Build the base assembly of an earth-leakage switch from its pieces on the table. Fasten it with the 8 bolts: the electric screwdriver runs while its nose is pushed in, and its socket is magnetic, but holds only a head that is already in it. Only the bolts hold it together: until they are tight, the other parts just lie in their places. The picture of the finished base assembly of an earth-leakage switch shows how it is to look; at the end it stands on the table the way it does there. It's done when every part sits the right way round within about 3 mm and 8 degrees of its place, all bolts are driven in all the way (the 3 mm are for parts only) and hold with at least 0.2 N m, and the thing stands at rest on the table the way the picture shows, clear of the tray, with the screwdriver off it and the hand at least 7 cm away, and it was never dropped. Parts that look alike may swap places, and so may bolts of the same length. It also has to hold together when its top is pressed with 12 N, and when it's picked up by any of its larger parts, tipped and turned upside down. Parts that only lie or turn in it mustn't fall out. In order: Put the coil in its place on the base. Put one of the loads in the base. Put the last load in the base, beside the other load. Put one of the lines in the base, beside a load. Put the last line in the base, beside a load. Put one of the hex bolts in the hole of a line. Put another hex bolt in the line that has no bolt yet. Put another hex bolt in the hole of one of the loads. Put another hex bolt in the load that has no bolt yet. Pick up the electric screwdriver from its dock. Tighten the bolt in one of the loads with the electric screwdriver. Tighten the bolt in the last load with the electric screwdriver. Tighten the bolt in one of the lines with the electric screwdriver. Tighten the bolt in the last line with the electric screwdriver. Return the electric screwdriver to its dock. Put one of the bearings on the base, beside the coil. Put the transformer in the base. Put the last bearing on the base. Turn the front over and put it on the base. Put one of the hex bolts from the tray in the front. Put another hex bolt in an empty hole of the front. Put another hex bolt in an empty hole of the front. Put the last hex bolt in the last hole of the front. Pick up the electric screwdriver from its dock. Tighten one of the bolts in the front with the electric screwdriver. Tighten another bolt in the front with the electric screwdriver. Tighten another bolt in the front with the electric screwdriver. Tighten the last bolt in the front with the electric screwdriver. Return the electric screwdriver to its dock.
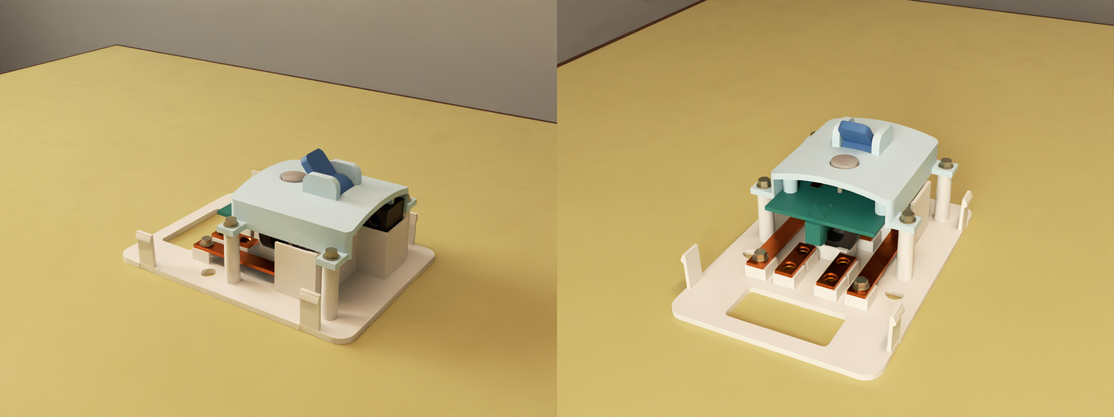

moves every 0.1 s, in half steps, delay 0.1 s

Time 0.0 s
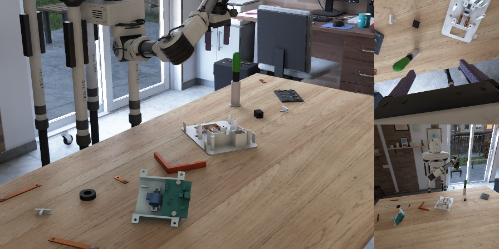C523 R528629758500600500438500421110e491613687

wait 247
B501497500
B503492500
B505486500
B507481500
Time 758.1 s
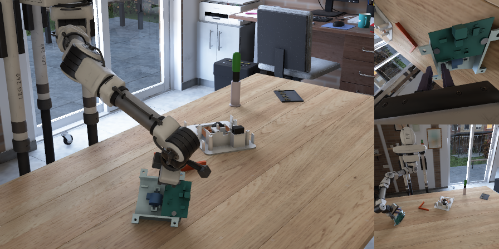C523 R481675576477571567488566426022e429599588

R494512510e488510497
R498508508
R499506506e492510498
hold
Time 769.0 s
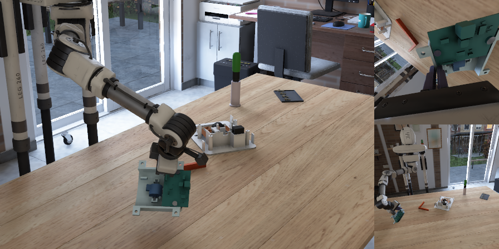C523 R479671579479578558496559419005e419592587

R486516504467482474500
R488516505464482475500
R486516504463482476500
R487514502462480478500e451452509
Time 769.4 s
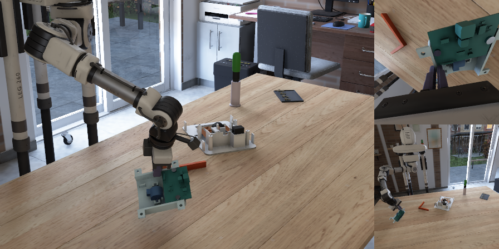C523 R477674580487592537514538409005e408585587

R487514502464478479500
R489514503464480482500
R489520503471482486500
R492526502478486490500e477506503
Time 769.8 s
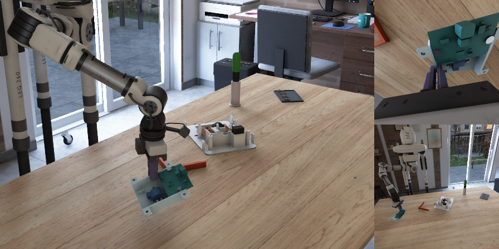C523 R474678580499600507534507406005e398575589

R496530502487492495500
R497526501
R500514500497500498500
hold
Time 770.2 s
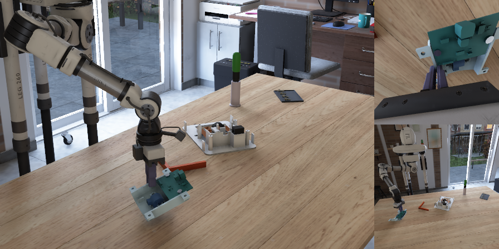C523 R473684580501600502537501407005e396578589

hold
hold
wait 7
R500500500
hold
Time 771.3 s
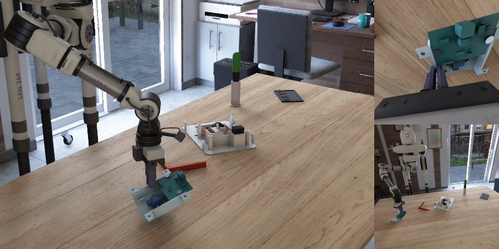C523 R473684580501600501537500407005e396578589

hold
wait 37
R501500498
R501504498
R500508500
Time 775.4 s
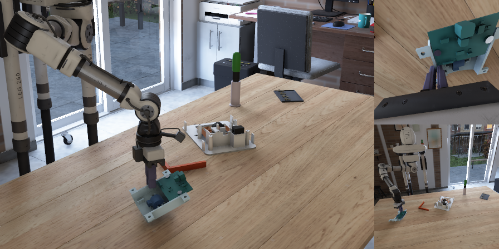C523 R473685580501600501537500407005e396579589

R500508500
R500506500
R500498500
hold
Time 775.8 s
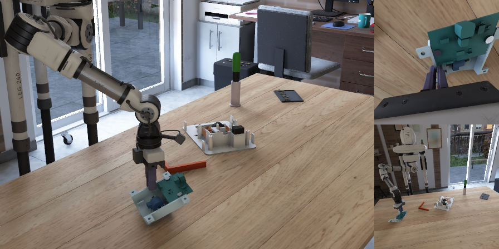C523 R473686580501600500537500407005e396579588

hold
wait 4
R500498500500500500514
R500500500
hold
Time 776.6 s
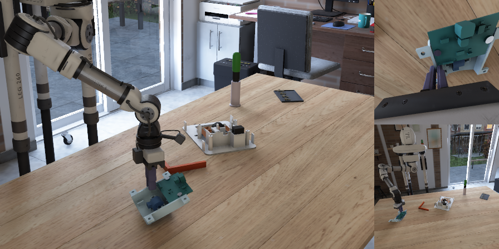C523 R473686580501600501537501407005e397579588

hold
hold
hold
hold
hold
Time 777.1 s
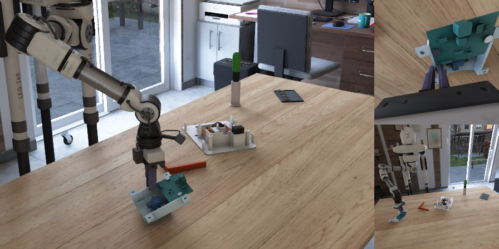C523 R473686580501600501537500407017e397579588

hold
R500496500
R500492500
R500486500
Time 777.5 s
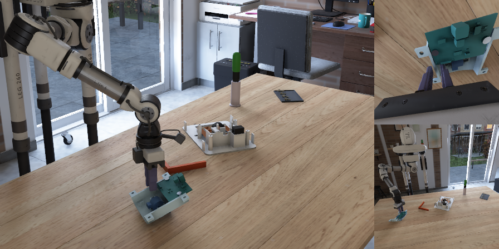C523 R473685580501600501537500407019e396579589

R500480500
R500480500
R500482500
R500488500
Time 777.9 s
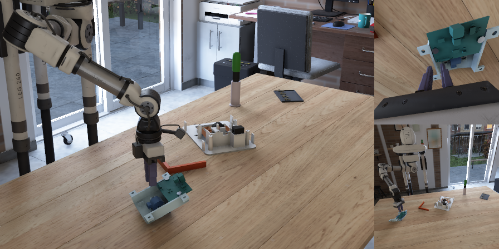C523 R473681580501600501537500407019e395577589

hold
hold
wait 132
R501494498
R503486499499500502505
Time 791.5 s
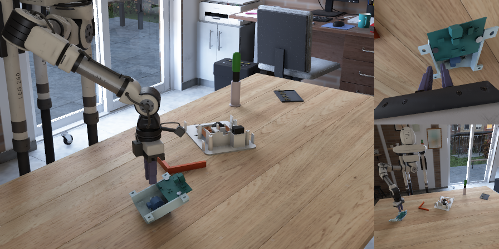C523 R473680580501600501537500407019e395576589

R502472501497500505500
R504460505497500510500
R506458506493498517497e530484501
R509466505490498526500e546498496
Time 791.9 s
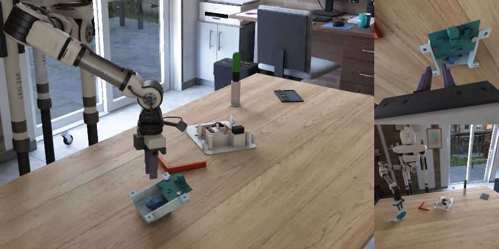C523 R474673581496600498537500407024e398572590

R509476505488498530500e557508493
R510486506488498530507
R509498505491500525500
R507514504493500517500
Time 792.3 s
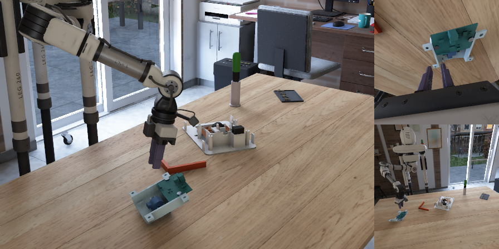C523 R476669582478597490539500408021e408573589

R503522502497500510500
R502520501
R500512500499500502500
R500506500
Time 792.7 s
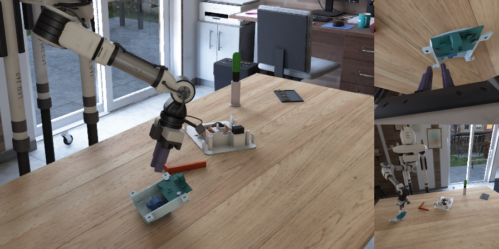C523 R477673582469594488538500408021e415575589

hold
hold
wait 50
R500504500498500503500
R498510499495500509500
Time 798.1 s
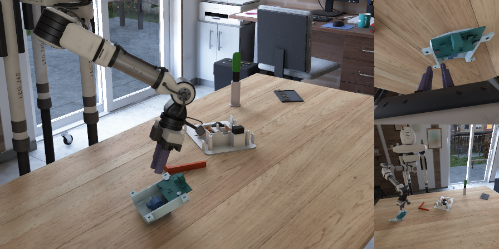C523 R477673582469594487538500408021e415576589

R494520499493500517500
R489528496492500523500
R487532495492498518500
R486532492494500510500
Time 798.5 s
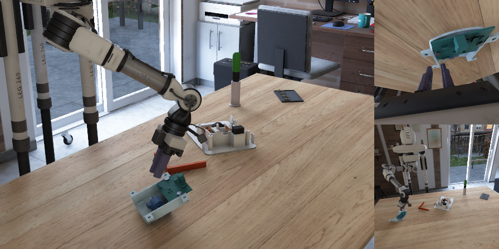C523 R475678582457589482539500408021e424579589

R485532494
R483530493
R487524495
R493516496
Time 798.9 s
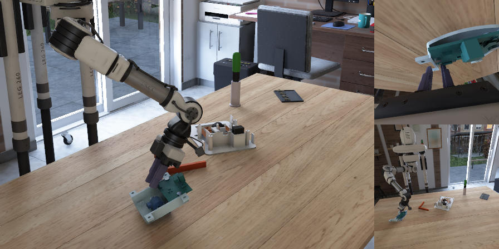C523 R472685580454587481538500408021e424583588

R495510497
R495508497
R496506500
hold
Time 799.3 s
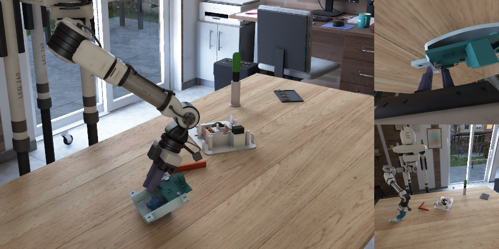C523 R471687580455587481538500408021e423584588

hold
R500500500500500500478
hold
hold
hold
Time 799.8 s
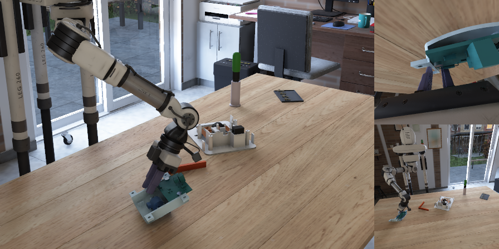C523 R470687580455587481538500408010e423585588

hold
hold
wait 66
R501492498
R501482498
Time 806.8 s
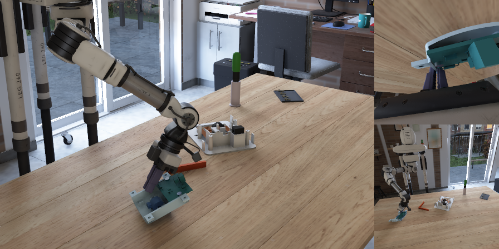C523 R470687580454587481539500408006e423584588

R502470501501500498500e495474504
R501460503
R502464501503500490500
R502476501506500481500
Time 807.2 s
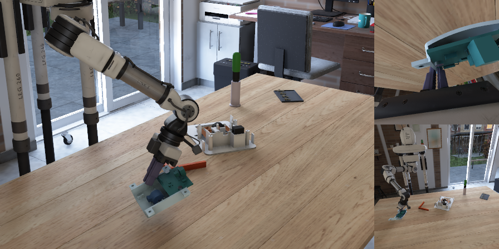C523 R471680580457589482539500408010e420579589

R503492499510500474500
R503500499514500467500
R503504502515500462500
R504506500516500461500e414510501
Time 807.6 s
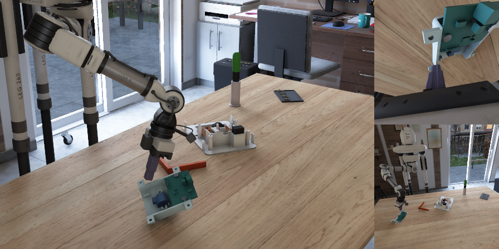C523 R471679580475596490538500408000e409578588

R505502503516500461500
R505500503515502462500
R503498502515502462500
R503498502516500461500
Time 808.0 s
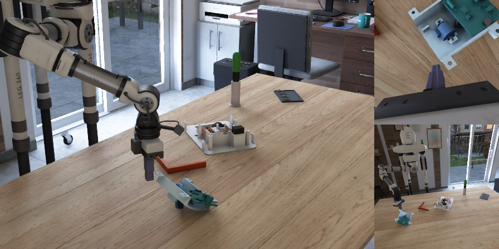C523 R472679581507600502538499407000e386584589

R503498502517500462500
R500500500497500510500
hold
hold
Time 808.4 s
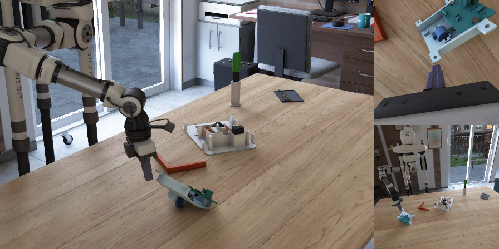C523 R473678581512599504538500408000e380588591

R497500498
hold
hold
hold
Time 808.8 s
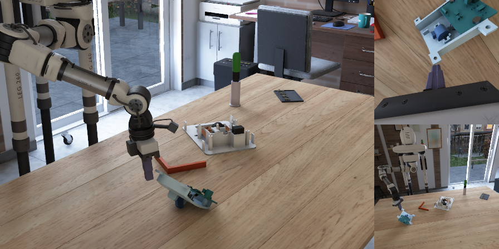C523 R472679581510599504538500407000e384586590

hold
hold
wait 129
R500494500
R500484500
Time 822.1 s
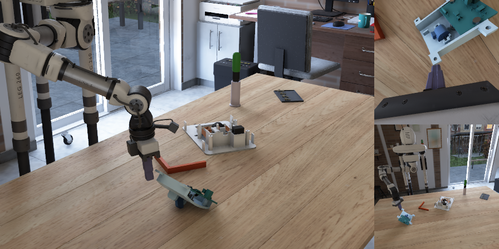C523 R472679581510599504538500407000e384586590

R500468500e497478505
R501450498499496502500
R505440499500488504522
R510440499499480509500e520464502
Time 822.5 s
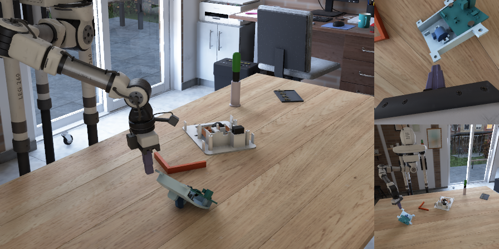C523 R473670580509600503540499408000e384580591

R515450497499470513500
R520462493498458520500
R525478493500450523500e571488488
R526492492502446524500
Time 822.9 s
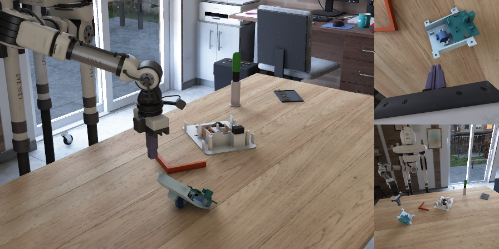C523 R476660579497600503562505422015e395575590

R526498492506444526500
R526500492508446526500e582508494
R526498492511446525500
R526498492513446526500
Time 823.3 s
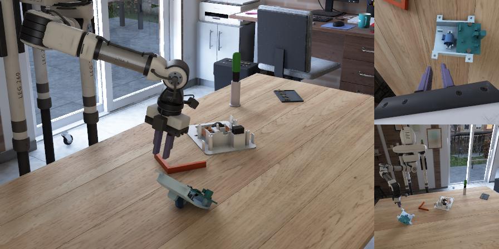C523 R482660578477597503586522453022e412577588

R527500493516446525500
R527500493519448527500e582518510
R526498492522450526500
R528496491525450526500
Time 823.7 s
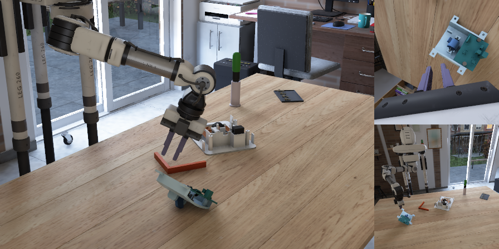C523 R488659576457590503590543493022e430582590

R526496492526452527500e580522521
R525498493527456525500e583510529
R522506494525462521500
R519516495521470516500e558524524
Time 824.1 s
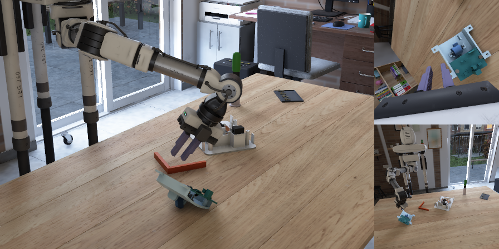C523 R493659574440580502576556533022e446586595

R512528495515478511500
R506538497509486508500
R505540499
R504530498
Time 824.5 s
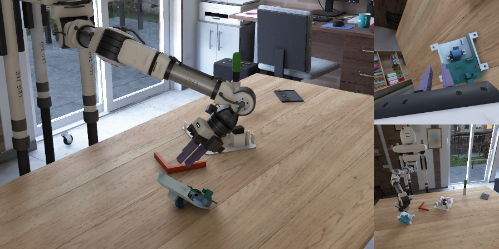C523 R495664573434575502566558548022e452591598

R500518500
R498506499500500500500
hold
R500500500
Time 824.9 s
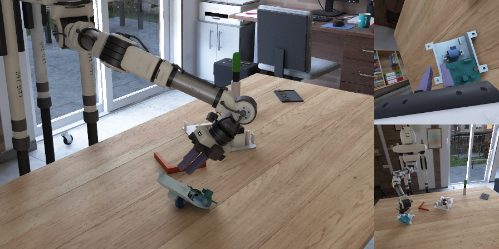C523 R496669573433575501566558549022e454594598

hold
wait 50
R500502500
R496508500500500507500
R490514501500500512500
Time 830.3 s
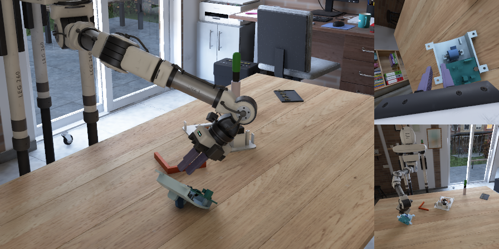C523 R496669573433574501565558549022e455595599

R486522501500498516500
R481524501500498516500
R478526501500500512500
R478520501
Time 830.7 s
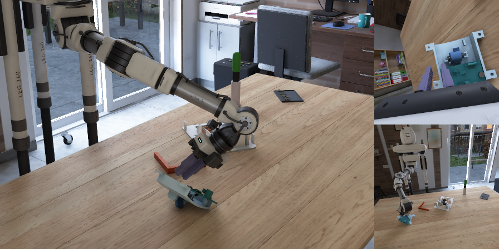C523 R492674573425566501558565549022e457601601

R484514500e491496492
R488508500
R493506500
R494502499
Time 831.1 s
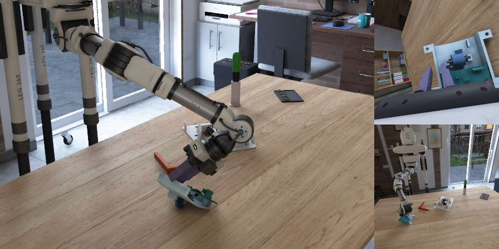C523 R489676574424565501557565549022e455600599

hold
R500502500
R502502501500500500478
hold
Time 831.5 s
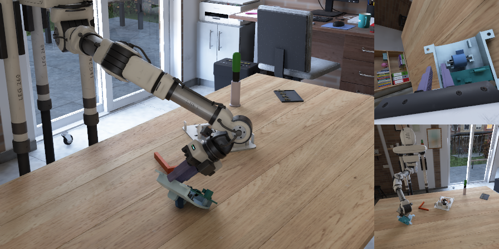C523 R488677573424565501558565549022e455601599

hold
hold
hold
hold
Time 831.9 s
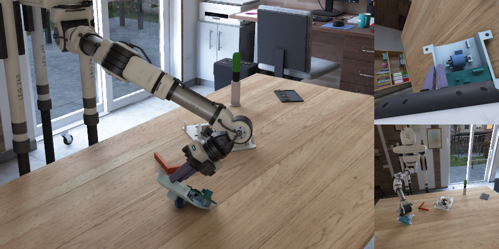C523 R488677574425566501558565549006e455601599

hold
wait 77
R498496499
R498486499
R499468497
